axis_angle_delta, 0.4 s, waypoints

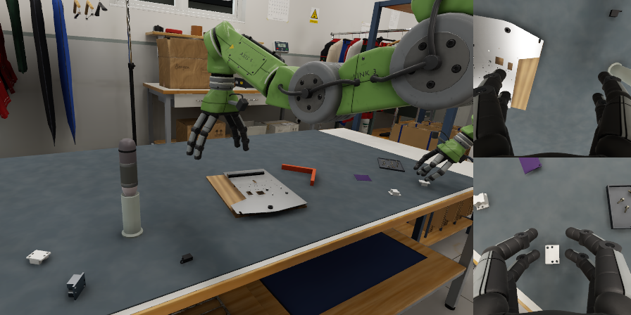R 397 -539 47, 45 36 -82, 62 -78 0, 39, tips 18 -28 147, 18 27 146, -18 28 146, -18 -28 146. L 521 249 187, 0 0 -100, -14 99 0, 126, tips 18 74 147, 18 -74 147, -18 -74 147, -18 74 147. Base. Camera -121 592 404, 81 -50 -31, -51 -86 6

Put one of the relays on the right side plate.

right position: -0.2 -0.1 -2.3; rotation: -0.45 -0.89 0.04 1.0; gripper: 3.9; thumb: 0.0 -0.1 0.0; index: 0.0 0.0 0.0; middle: 0.0 0.0 0.0; ring: 0.0 0.0 0.0
left position: 0.0 0.0 0.0; rotation: -0.87 -0.46 -0.17 0.1; thumb: 0.0 0.0 0.0; index: 0.0 0.0 0.0; middle: 0.0 0.0 0.0; ring: 0.0 0.0 0.0
